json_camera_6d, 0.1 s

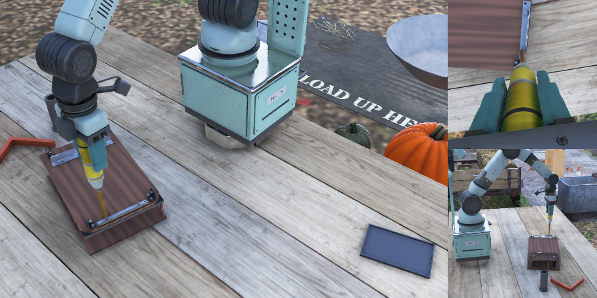R -256 19 924, 1 76 65, 75 42 -51, 36. Camera 871, -1 -75 -66
{"arm": {"position": [-0.256, 0.019, 0.924], "rotation": [0.662, -0.495, 0.563, 0.749, 0.424, -0.508], "gripper": 0.036}}

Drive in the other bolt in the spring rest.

{"arm": {"position": [-0.244, 0.005, 0.925], "rotation": [0.662, -0.495, 0.563, 0.750, 0.434, -0.500], "gripper": 0.001}}
